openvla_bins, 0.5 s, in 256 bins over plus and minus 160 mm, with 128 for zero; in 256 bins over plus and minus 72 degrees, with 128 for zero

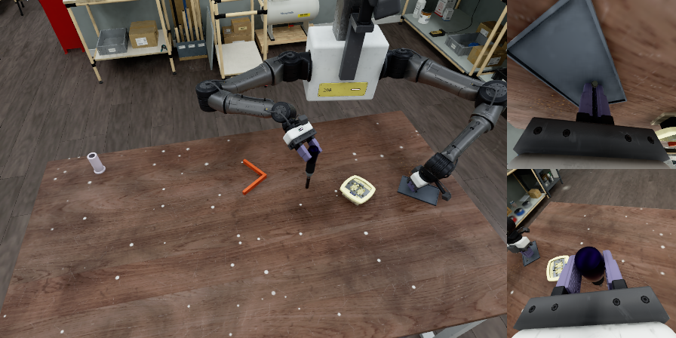R 198 -52 1099, 54 83 -17, -81 45 -37, 37. L 645 70 1310, -8 47 88, -91 33 -25, 4. Base. Camera 1824, -2 -66 -75

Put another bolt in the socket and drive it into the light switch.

129 128 128 128 128 128 74 128 128 127 128 128 128 0 128 128 128
